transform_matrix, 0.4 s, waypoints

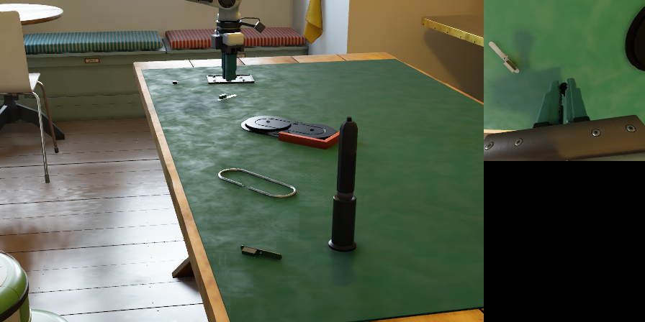R 681 388 99, 0 0 -100, 22 -98 0, 11. Base. Camera 320 -1609 578, 18 92 -34, 98 -19 0
matrix: 0.975 0.221 0.000 0.681 0.221 -0.975 0.004 0.388 0.000 -0.004 -1.000 0.099; gripper: 0.011
base: 0.000 0.000 0.000

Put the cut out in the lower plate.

matrix: 0.819 0.574 -0.005 0.786 0.574 -0.819 0.002 0.258 -0.003 -0.004 -1.000 0.085; gripper: 0.000
